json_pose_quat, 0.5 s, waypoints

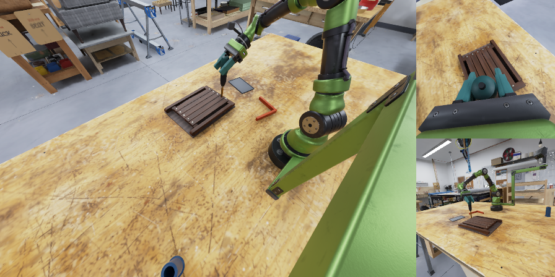R 449 -22 199, 23 73 -64, 95 -30 0, 41. Camera 32 450 536, 41 -40 -82, -69 -72 0
{"arm": {"position": [0.449, -0.022, 0.199], "rotation": [0.251, -0.730, -0.536, -0.342], "gripper": 0.041}}

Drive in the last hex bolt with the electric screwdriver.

{"arm": {"position": [0.443, -0.022, 0.215], "rotation": [0.251, -0.730, -0.536, -0.341], "gripper": 0.032}}
